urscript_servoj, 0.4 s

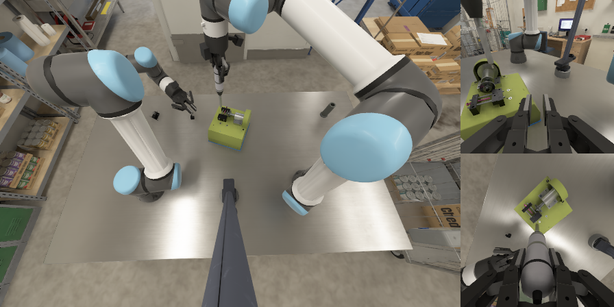R joints 38 9 71 81 89 -80, 416 25 409, -1 1 -100, -88 -47 0, 34. L joints -7 21 101 49 53 11, 421 182 205, -69 -68 -24, -70 71 0, 17. Camera -102 -2 840, 39 -1 -92, -3 -100 0
servoj([0.6554, 0.1555, 1.2468, 1.4064, 1.5613, -1.3999]) # right
rq_move(152) # right
servoj([-0.1161, 0.3619, 1.7558, 0.8466, 0.9253, 0.1840]) # left
rq_move(204) # left

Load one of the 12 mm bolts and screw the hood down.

servoj([0.4913, 0.0225, 1.4013, 1.4262, 1.5725, -1.5874]) # right
rq_move(181) # right
